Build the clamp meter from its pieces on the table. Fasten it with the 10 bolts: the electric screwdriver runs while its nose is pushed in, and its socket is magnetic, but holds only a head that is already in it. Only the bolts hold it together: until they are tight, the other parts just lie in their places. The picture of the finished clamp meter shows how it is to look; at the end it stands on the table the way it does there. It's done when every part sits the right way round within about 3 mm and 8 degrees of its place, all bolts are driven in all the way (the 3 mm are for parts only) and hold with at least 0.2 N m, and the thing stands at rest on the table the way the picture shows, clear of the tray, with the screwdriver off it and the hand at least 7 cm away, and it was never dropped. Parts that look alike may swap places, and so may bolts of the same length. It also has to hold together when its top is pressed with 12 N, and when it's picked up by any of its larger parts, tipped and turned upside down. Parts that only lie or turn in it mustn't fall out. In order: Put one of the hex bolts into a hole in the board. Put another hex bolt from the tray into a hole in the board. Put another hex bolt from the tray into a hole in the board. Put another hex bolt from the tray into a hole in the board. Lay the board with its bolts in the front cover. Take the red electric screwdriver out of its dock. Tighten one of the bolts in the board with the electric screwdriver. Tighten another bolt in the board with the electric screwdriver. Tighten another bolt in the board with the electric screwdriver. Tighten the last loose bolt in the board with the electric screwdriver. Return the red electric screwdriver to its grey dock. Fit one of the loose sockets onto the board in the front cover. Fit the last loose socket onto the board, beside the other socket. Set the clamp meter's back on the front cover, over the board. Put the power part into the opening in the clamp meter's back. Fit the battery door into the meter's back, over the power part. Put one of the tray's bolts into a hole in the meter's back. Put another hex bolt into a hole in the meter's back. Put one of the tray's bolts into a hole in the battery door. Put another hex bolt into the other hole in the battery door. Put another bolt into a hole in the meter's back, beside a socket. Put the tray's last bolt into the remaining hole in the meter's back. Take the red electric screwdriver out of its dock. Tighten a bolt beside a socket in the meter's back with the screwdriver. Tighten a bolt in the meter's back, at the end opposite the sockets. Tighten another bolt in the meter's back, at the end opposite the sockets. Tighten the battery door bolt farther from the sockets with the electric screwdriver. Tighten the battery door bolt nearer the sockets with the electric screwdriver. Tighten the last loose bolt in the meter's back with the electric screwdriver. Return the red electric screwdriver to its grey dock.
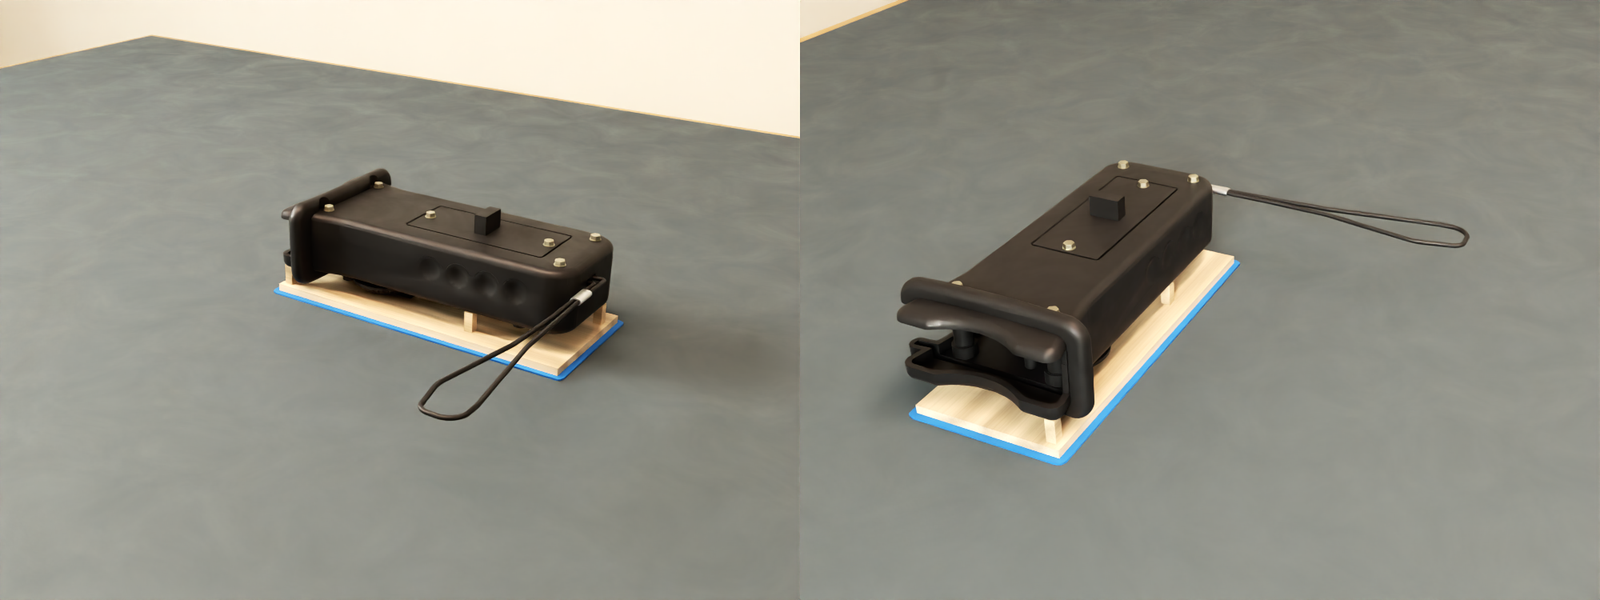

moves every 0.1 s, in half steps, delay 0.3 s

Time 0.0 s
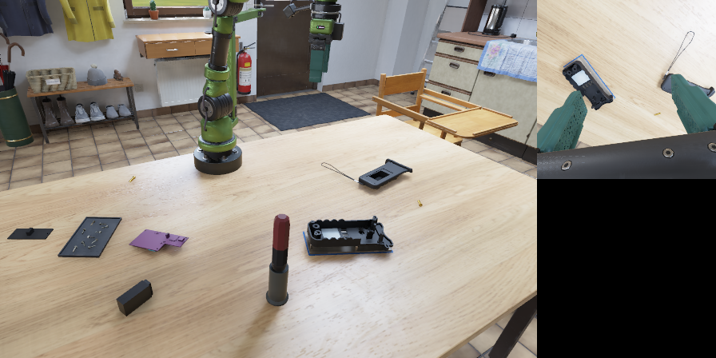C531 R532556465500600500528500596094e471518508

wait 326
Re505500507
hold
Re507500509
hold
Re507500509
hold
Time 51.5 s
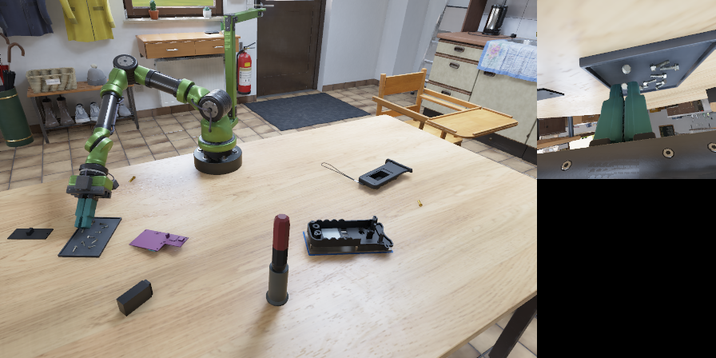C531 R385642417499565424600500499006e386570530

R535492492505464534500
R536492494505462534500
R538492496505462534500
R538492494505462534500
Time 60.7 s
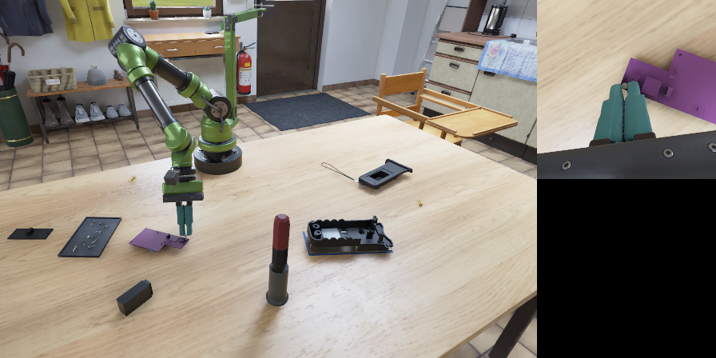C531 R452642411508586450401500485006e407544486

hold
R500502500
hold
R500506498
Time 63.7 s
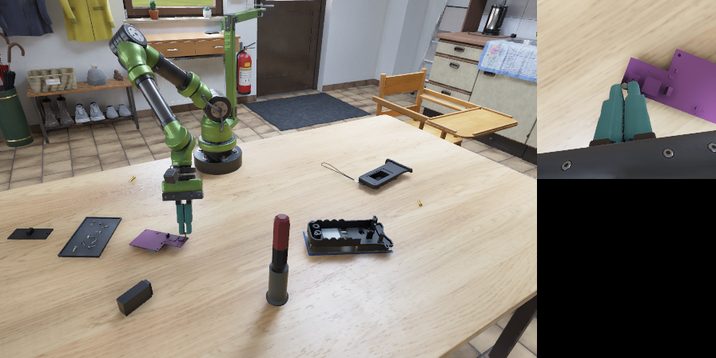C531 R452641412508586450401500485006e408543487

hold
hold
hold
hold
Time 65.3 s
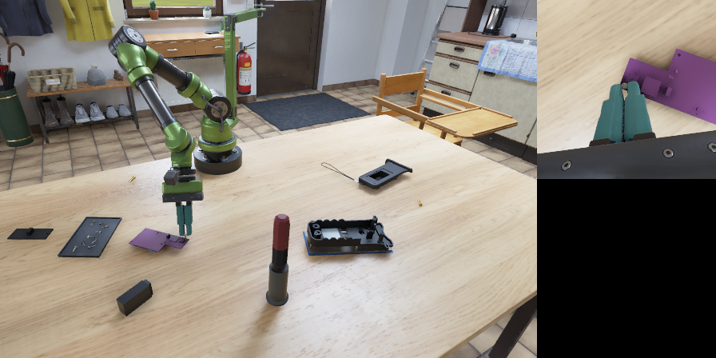C531 R452642411508586450401500485006e407544486

R502500498
hold
hold
hold
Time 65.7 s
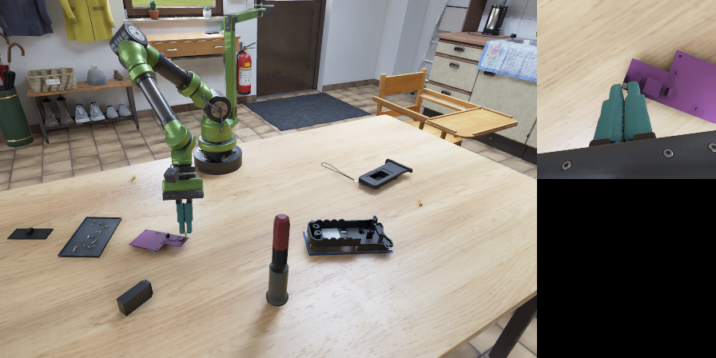C531 R453641411508586450401500485006e408543487

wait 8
R498498500
hold
hold
hold
hold
hold
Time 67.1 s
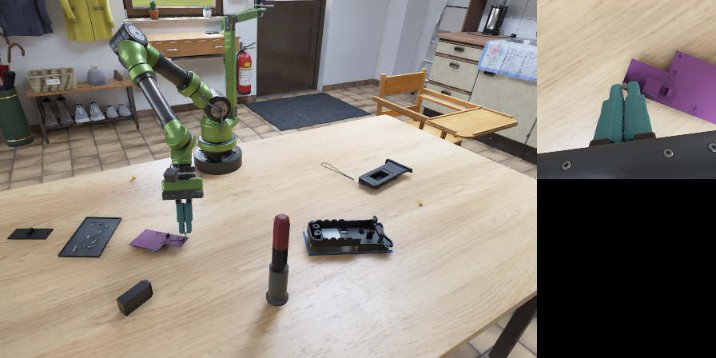C531 R452640411508586450401500485006e408542487

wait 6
R500502500
R500504500
R500504500
R500504500
R500504500
R500504500
R500506500
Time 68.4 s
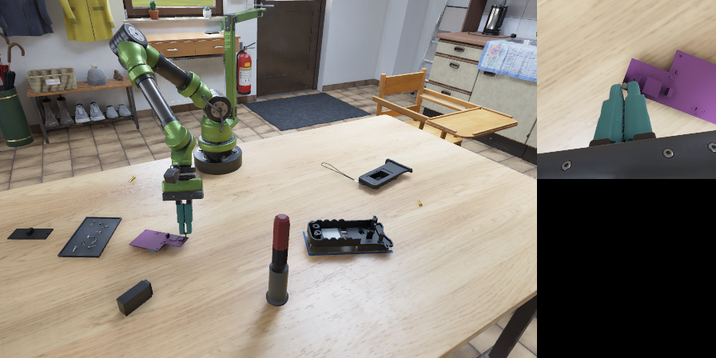C531 R452641411508586450401500485006e408543487

R500506500
hold
hold
hold
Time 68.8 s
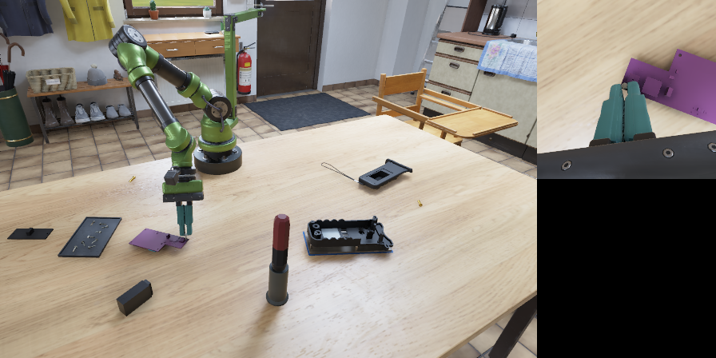C531 R452642411508586450401500485006e407544486

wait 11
R502494500
R502492500
R500494500
hold
R498500500
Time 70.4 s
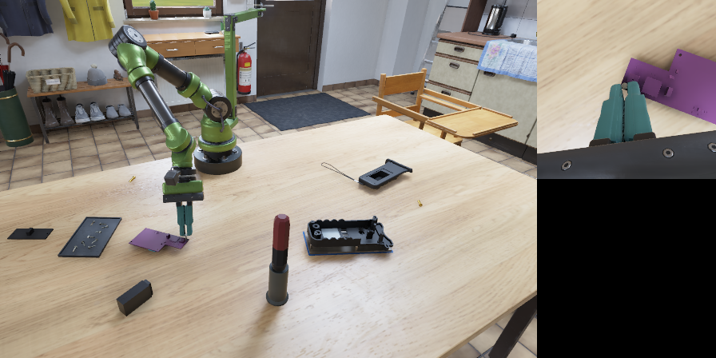C531 R453642411508586450401500485006e408543486

R498502502
hold
R500504500
R502506500
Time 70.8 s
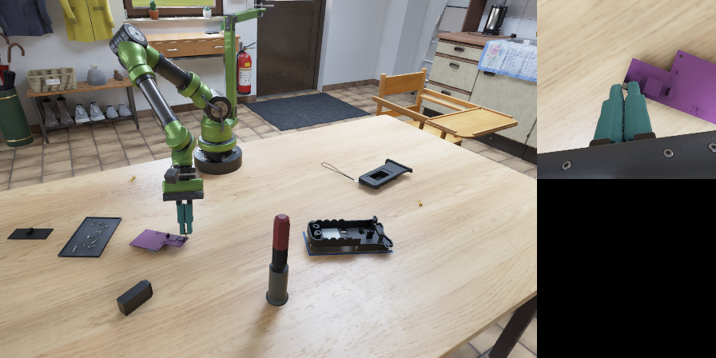C531 R453641411508586450401500485006e408543487

R502506500
hold
hold
R500500500
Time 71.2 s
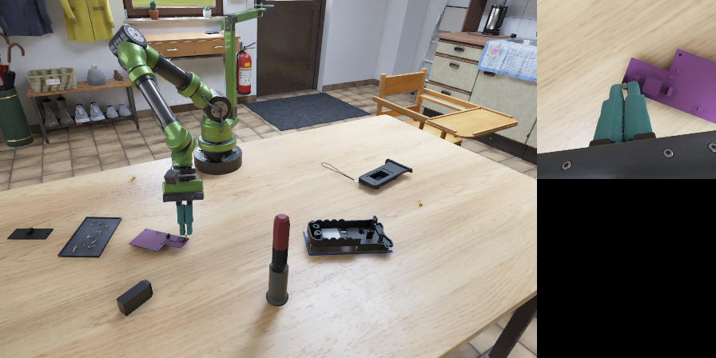C531 R453642411508586450401500485006e408543486

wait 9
R500498500
R500494500
R500492498
hold
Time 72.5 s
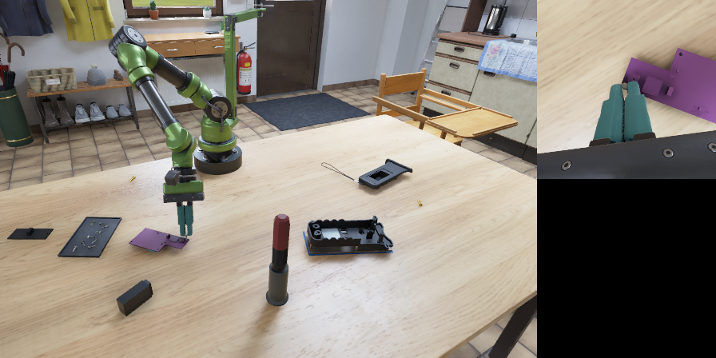C531 R453642412508586450401500485006e408544486

hold
R498500500
R496502501
R498502500
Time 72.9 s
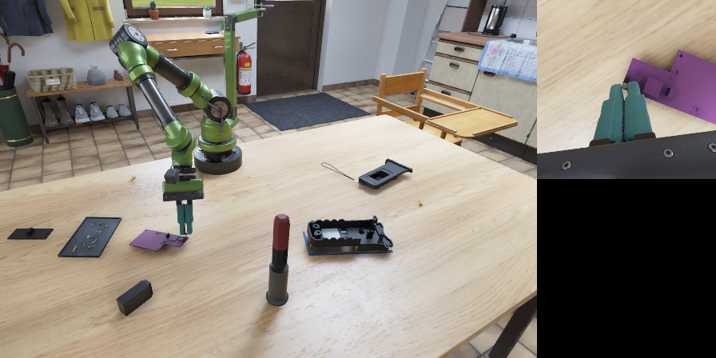C531 R453641411508586450401500485006e408543486

R500504500
R500506500
R500508500
hold
hold
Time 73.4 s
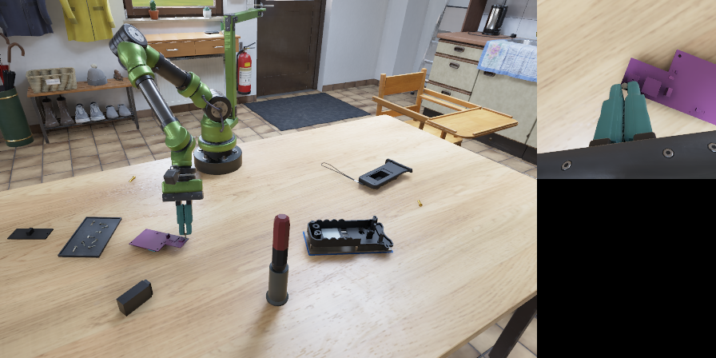C531 R452642411508586450401500485006e408544486

hold
hold
hold
hold
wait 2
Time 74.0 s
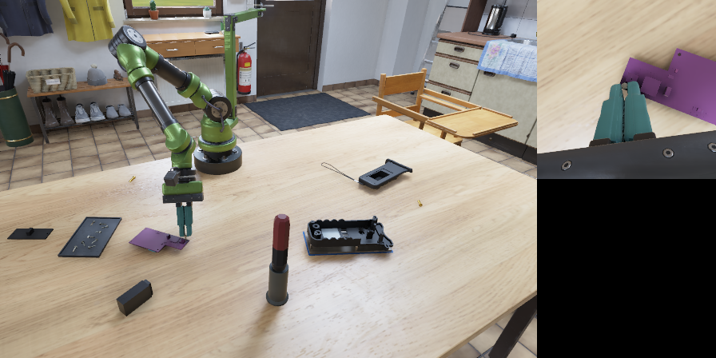C531 R452643411508586450401500485006e407544486

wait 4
R500498502
R500490502e497498509
R500486500
R500490500
R502496500
hold
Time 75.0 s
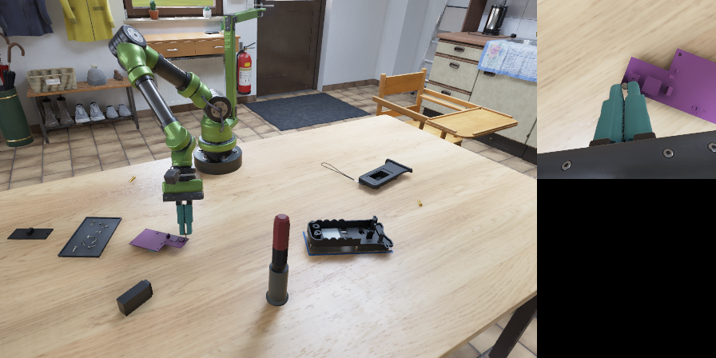C531 R452641412508586450401501485006e407544487

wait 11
R500498498
hold
hold
hold
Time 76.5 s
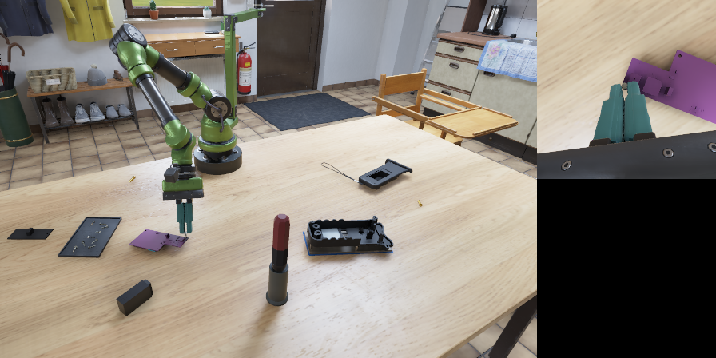C531 R452640412508586450401500485006e408543487

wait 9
R500502500
R500506500
R500506500
R500504500
R500504500
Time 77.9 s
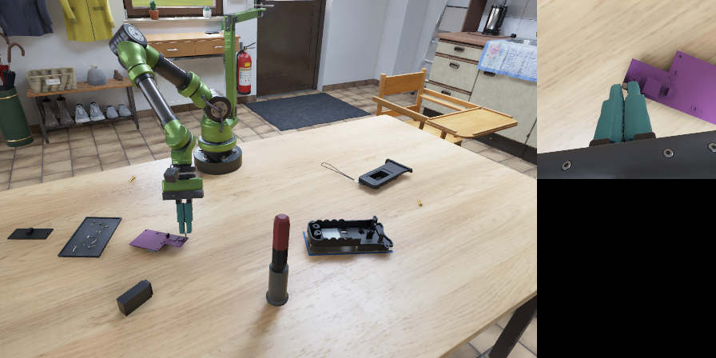C531 R452641411508586450401500485006e408543487

R500506500
R498506500
R498506500
hold
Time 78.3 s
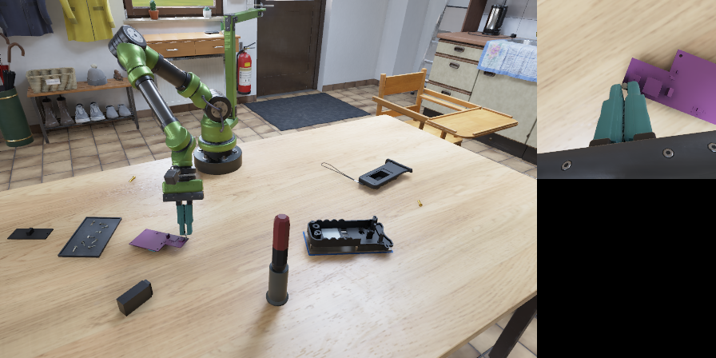C531 R453642411508586450401501485006e407544486

hold
hold
hold
hold
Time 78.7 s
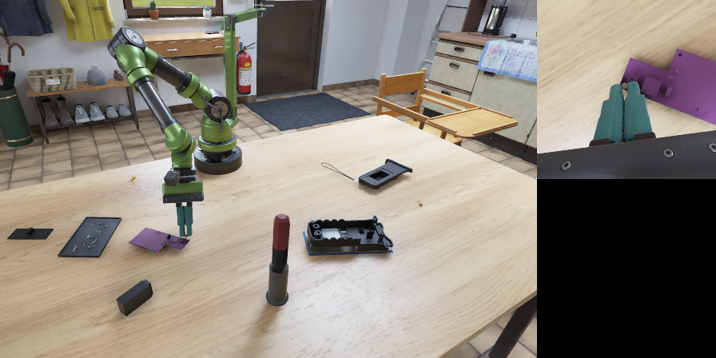C531 R452643411508586450401500485006e407545486

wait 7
R500498500
R498492500
R498492500
hold
hold
R502498498
hold
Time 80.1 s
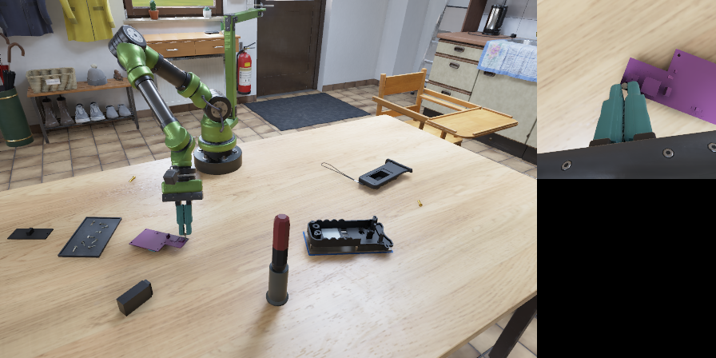C531 R452642411508586450401500485006e407544487

R502502500
R500504500
R500506500
R500506500
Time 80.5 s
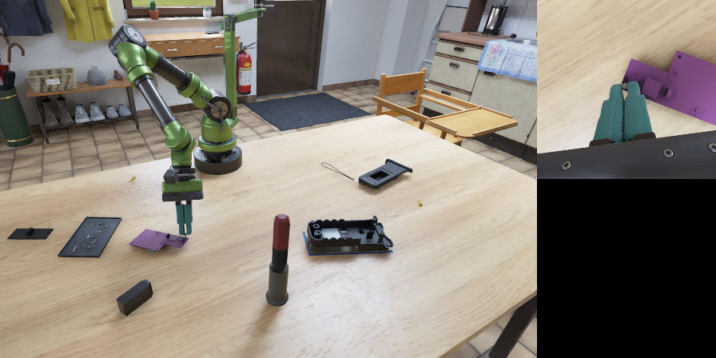C531 R452641411508586450401500485006e407544486

hold
hold
hold
hold
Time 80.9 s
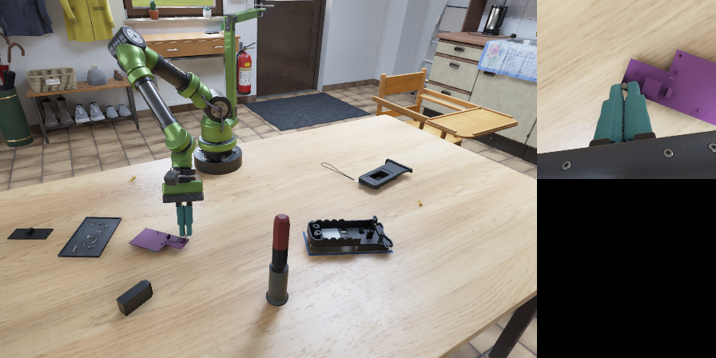C531 R452642411508586450401500485006e407544486

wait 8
R500498500
R500494500
R500494500
R500496500
hold
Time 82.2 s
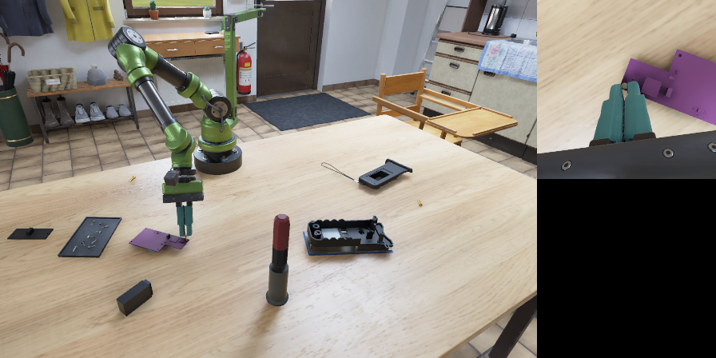C531 R452642411508586450401501485006e407544486

R500500502
hold
hold
R500504500
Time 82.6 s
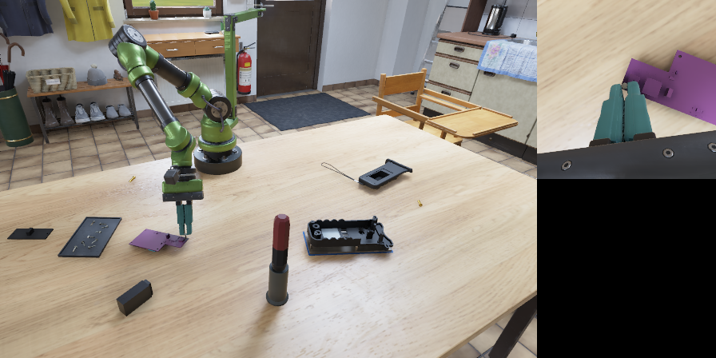C531 R452641411508586450401500485006e407544486

R500506498
R500506498
hold
hold
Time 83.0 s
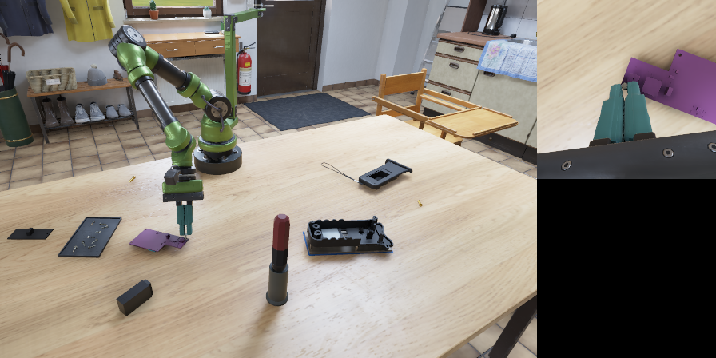C531 R452642411508586450401500485006e407544486

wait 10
R500496500
R500488500
R502488502
R502494502
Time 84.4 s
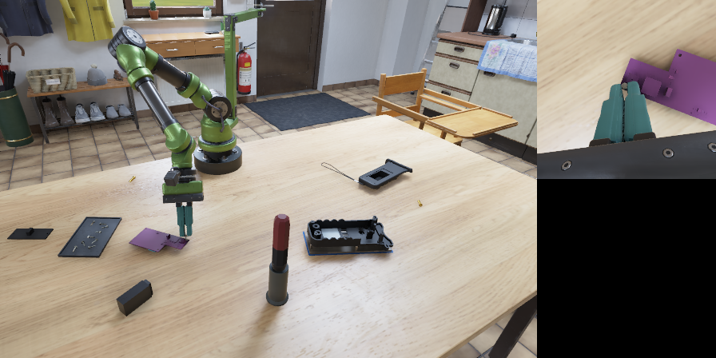C531 R452643411508586450401500485006e407544486

R502498500
hold
hold
hold
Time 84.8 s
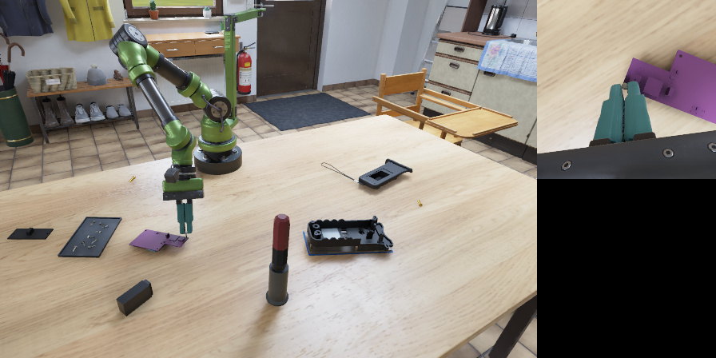C531 R453641411508586450401500485006e408543487

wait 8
R498498500
hold
hold
hold
hold
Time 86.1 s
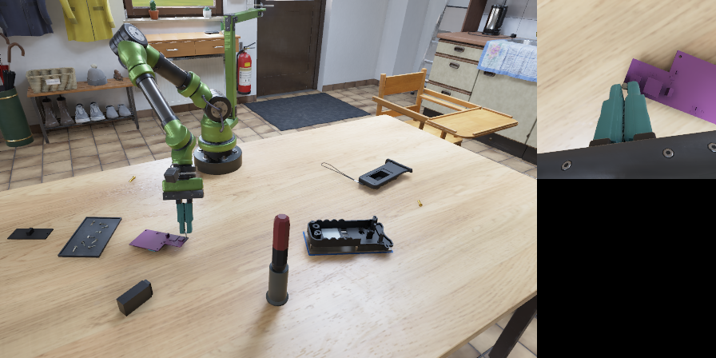C531 R452640411508586450401500485006e408543487

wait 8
R500502500
R500504500
R500506500
hold
R500504498
R500504498
R500504500
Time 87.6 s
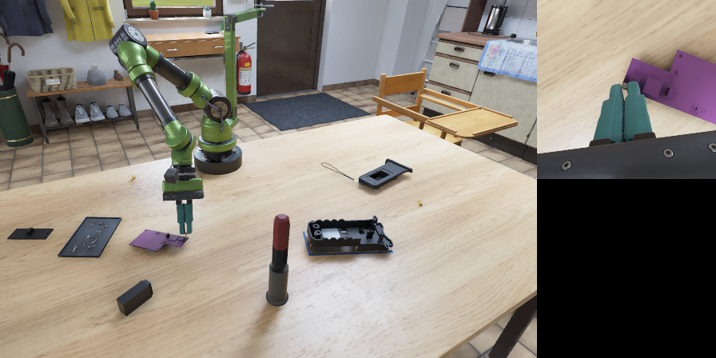C531 R453641411508586450401500485006e408543487

R498504500
hold
hold
R500500500
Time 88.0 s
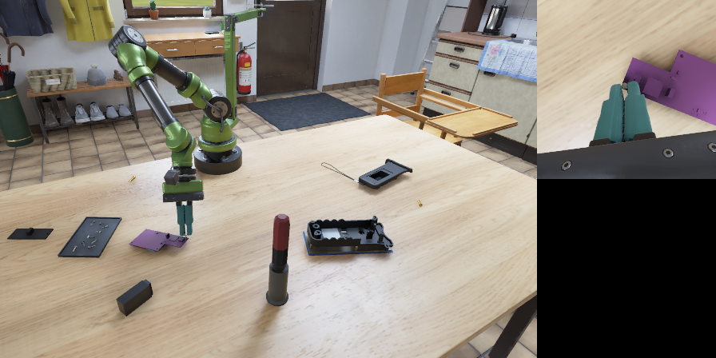C531 R453642411508586450401500485006e407544486

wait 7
R500500500500500500514
R500500500500500500505
hold
hold
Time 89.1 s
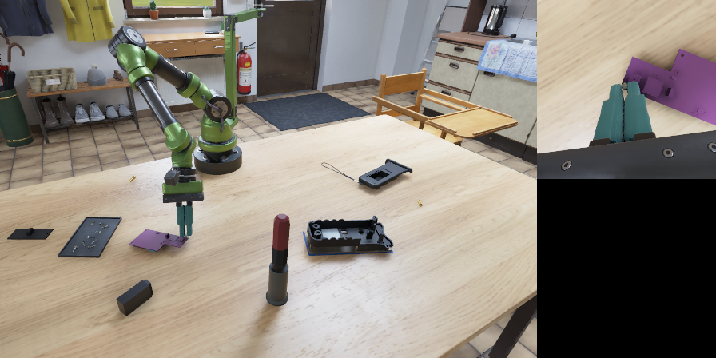C531 R452642411508586450401500485006e407544486

hold
hold
hold
hold
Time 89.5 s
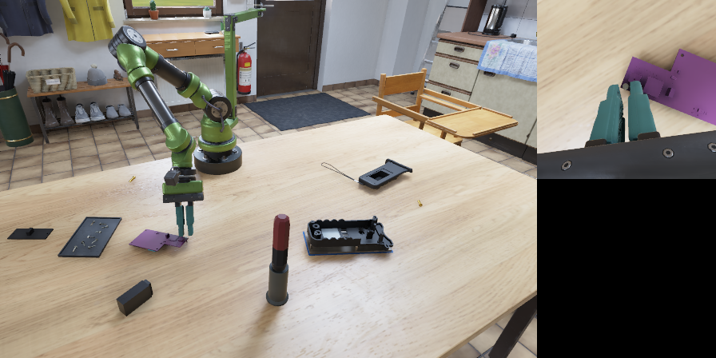C531 R452642411508586450401500485011e407544486

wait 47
R498494500
R494480503500502500500
R488472504504510501504
R477476506512526500500
R465484508518542499500
R461492510522552499500
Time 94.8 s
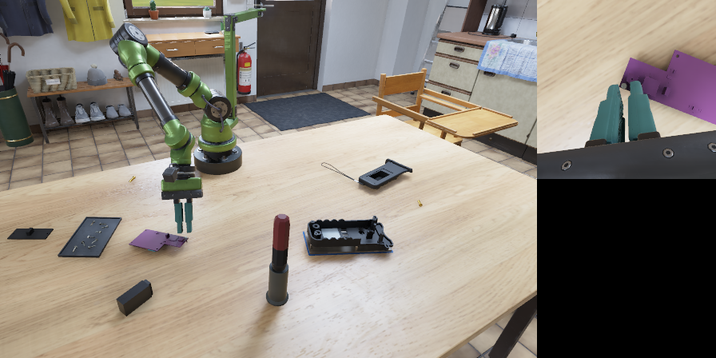C531 R451639412507586450401500487011e408542487

R459498510524560496503
R455500513523562494497
R457500513523562490500
R459500512522562488500
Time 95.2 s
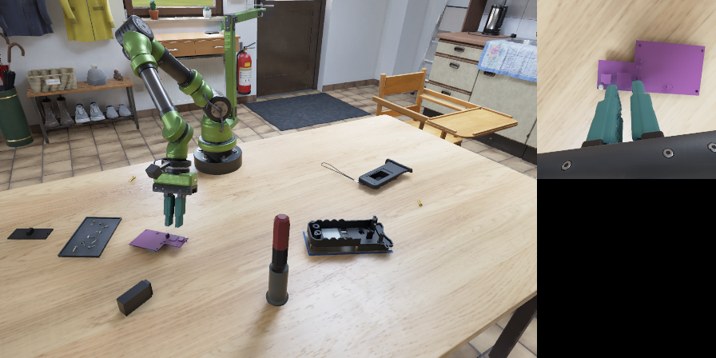C531 R444636413493593463402501520015e412538488

R462500514522562486500
R464500514518562483500
R461500512515562481500
R463498512513562480500
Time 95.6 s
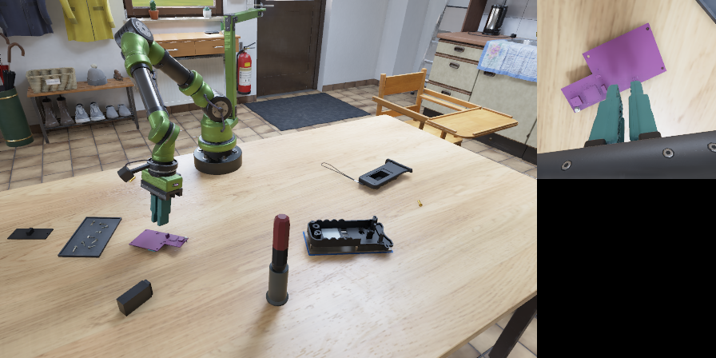C531 R435636416488598485423500564012e413539485

R465498512510562476500
R463498512508562476500
R465498510506562475500
R465498508502562475500
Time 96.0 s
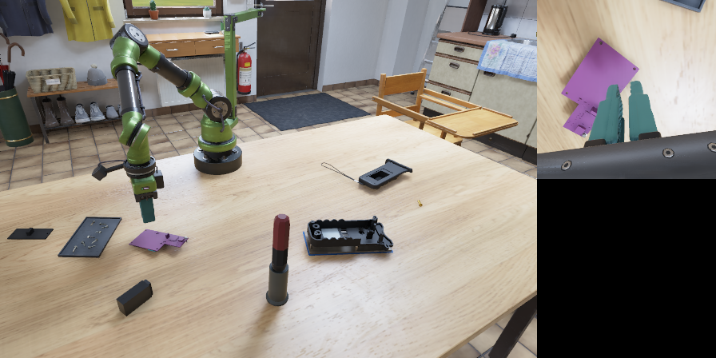C531 R426636419503600501467500594012e407544487

R465498508498562476500
R464496506496562476500
R464496504492562475500
R464496504490562477500
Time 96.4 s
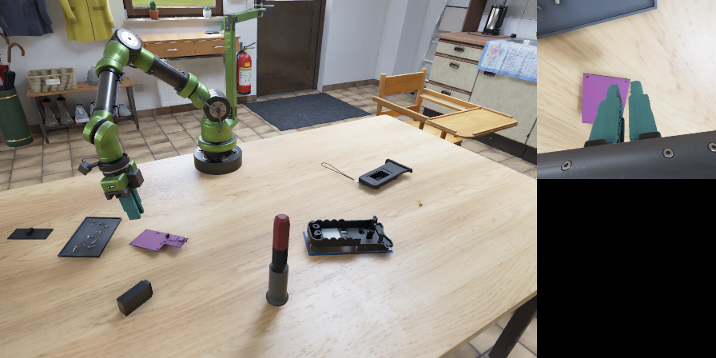C531 R419635421519598499509500600012e402547491

R464496506488562478500
R462494506485562480500
R460492504481562483500
R458492505479560485500
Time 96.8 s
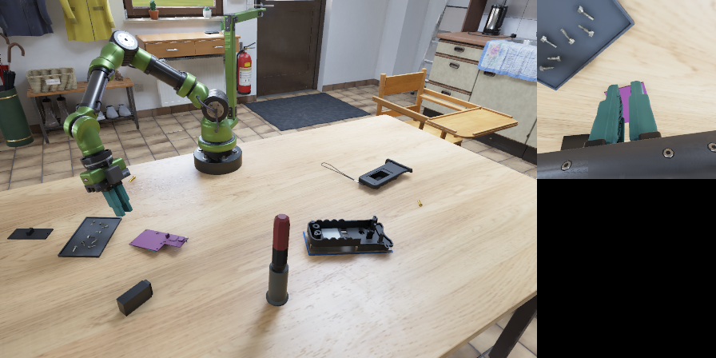C531 R411635422532593480554499584012e396549503

R458494505478560487500
R458494505478562489500
R456492505476562492500
R455492507475562494500
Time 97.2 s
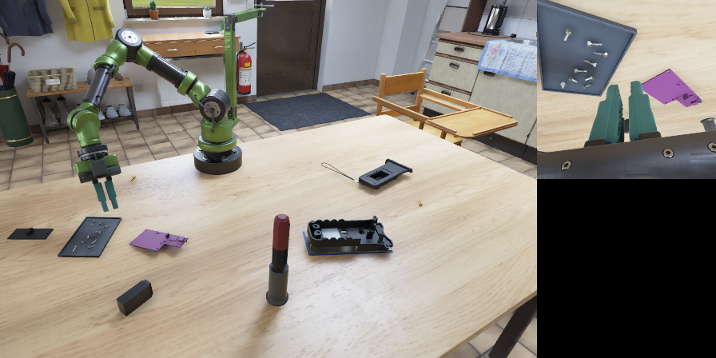C531 R401633423526582449590500545012e395549521

R455498507475560498500
R459510507478552501500
R467522507484540502500
R481530505492522501500
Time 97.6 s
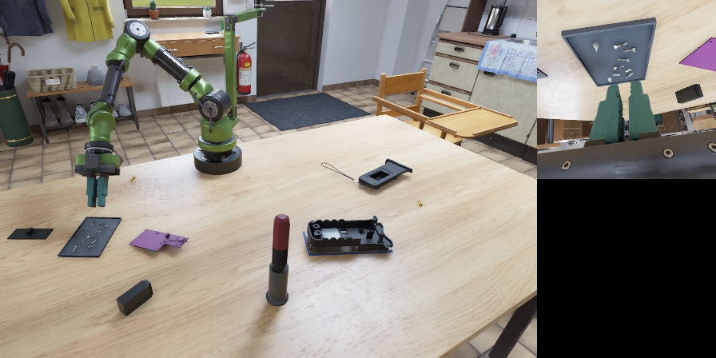C531 R392632424504572431600499504012e399545526

R494530501
R500518500
hold
hold
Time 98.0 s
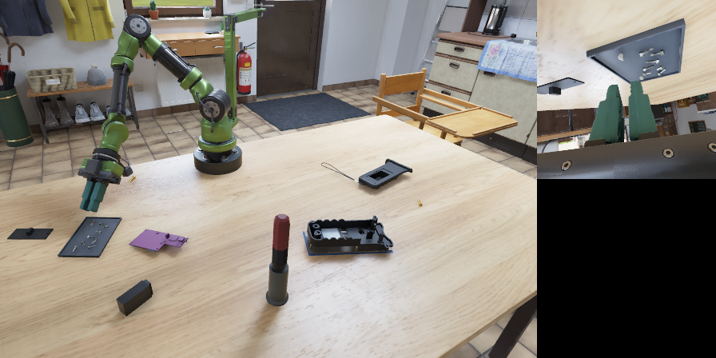C531 R386637426485565425598499479012e402541520

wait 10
R500504500
R500512498
R500520498
R500522498
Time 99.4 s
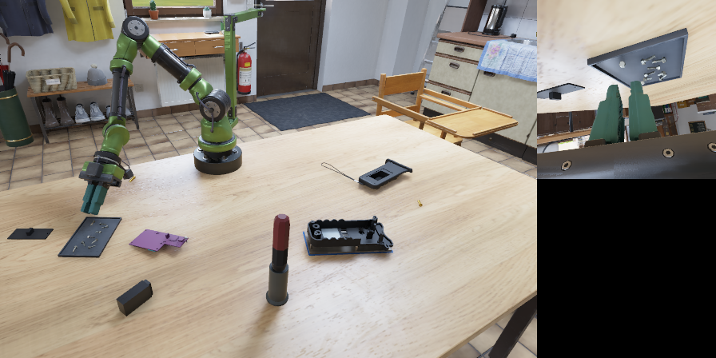C531 R386639426485565425598499480012e401542519

R500520500
R500516500
R500510500
R500504500
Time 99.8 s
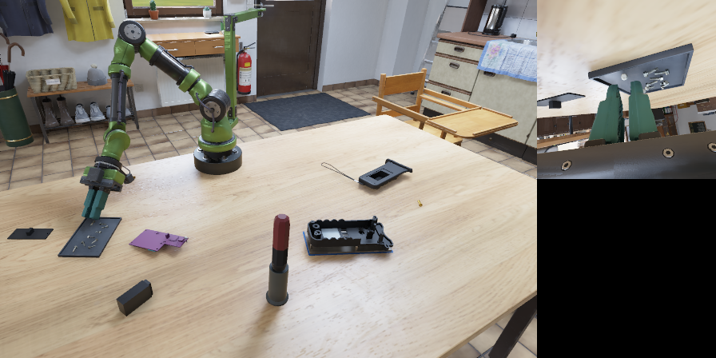C531 R386643425485565425598499480012e399544517

hold
hold
R500500500500500500488
hold
hold
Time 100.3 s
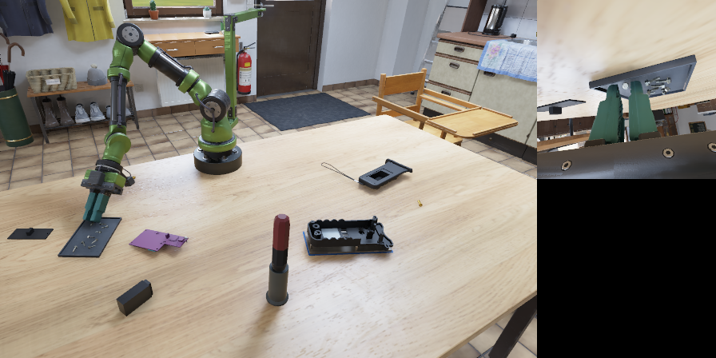C531 R386645425485565425598499480012e397546517

hold
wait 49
R500496500
R502482500
R508472497497506496500
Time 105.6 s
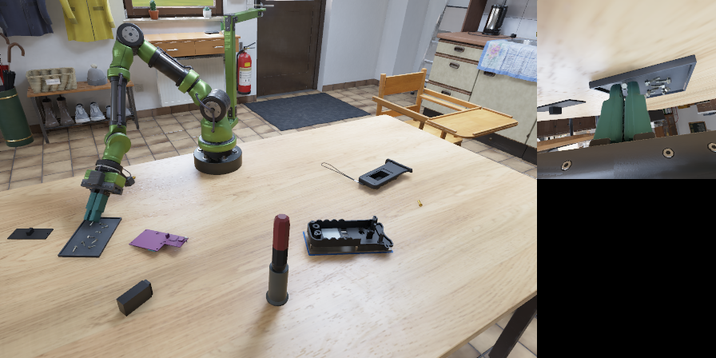C531 R386645425485565425598499480006e397546517

R517474489494516487500
R524480484492526477500
R527488480489532471500
R530492475489536469500
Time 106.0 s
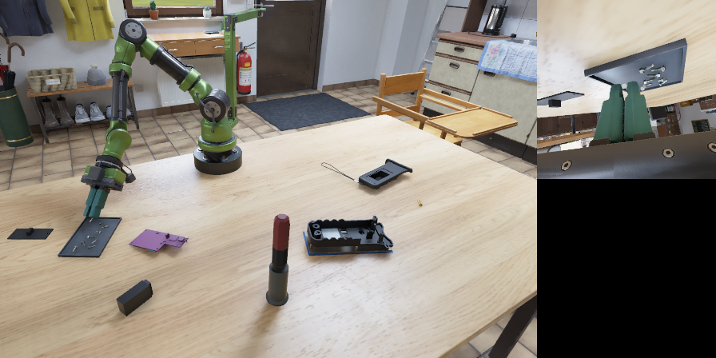C531 R387641425484564425597496476006e400543517

R532494471489538469500
R532496469489538469500
R530494471491538469500
R532494473491538469500
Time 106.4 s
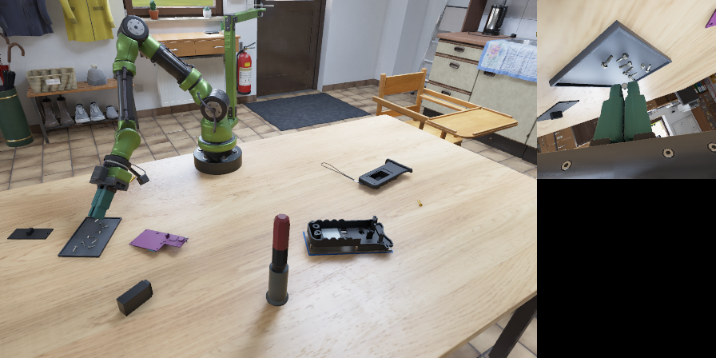C531 R394638420479563425585473454006e402540512

R535494476493538467500
R537496480495538466500
R540496482495538466500
R542496485495538466500
